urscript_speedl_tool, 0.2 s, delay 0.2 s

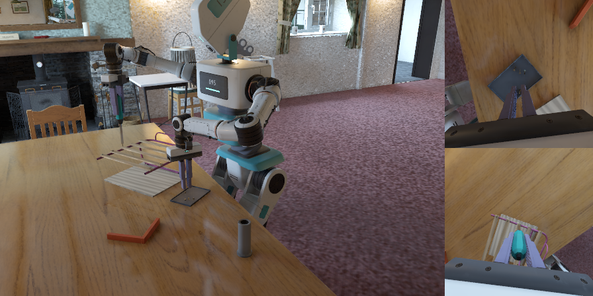R -458 429 1644, -1 100 0, 39 0 92, 28. L -155 670 1395, 0 100 0, -89 0 -45, 13. Base. Camera 1477, -1 35 94, 100 2 0

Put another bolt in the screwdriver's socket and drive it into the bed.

speedl(in_tool([0.001, 0.000, 0.008, 0.00, 0.00, 0.00]), a=5) # right
rq_move(255) # right
speedl(in_tool([0.000, 0.000, 0.000, 0.00, 0.00, 0.00]), a=5) # left
rq_move(230) # left
set_base([0.000, 0.000, 0.00])
